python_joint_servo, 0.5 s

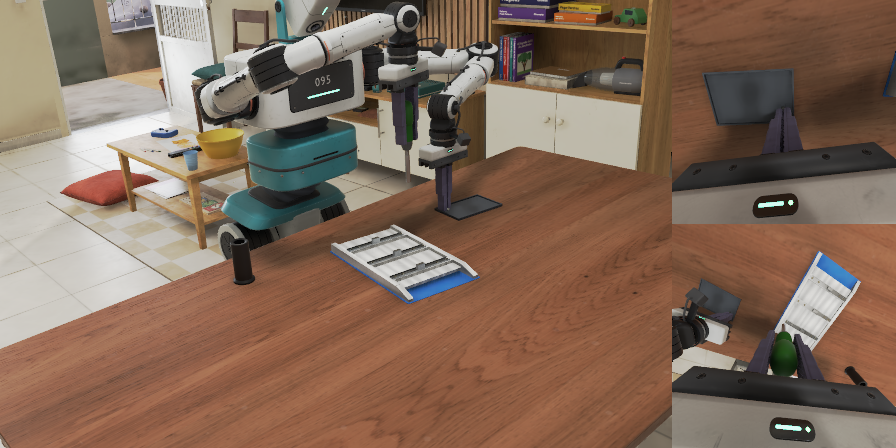R joints 111 9 -84 84 -71 101 -114, 421 12 259, 1 0 -100, 21 -98 0, 35. L joints 88 56 -102 128 81 -80 -109, 347 210 16, 0 0 -100, -4 -100 0, 2. Torso joints 276. Base. Camera 1553 -1097 722, -73 57 -39, 64 77 -7
right.servo_j([1.933, 0.161, -1.461, 1.462, -1.231, 1.764, -1.997])
right.gripper.move(0.035)
left.servo_j([1.543, 0.970, -1.787, 2.227, 1.411, -1.393, -1.905])
left.gripper.move(0.002)
torso.move(0.276)
base.move(0.000, 0.000, 0.000)

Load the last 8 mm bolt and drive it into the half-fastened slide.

right.servo_j([1.915, 0.026, -1.478, 1.353, -1.257, 1.734, -1.982])
right.gripper.move(0.000)
left.servo_j([1.599, 1.024, -1.695, 2.254, 1.530, -1.426, -1.726])
left.gripper.move(0.000)
torso.move(0.282)
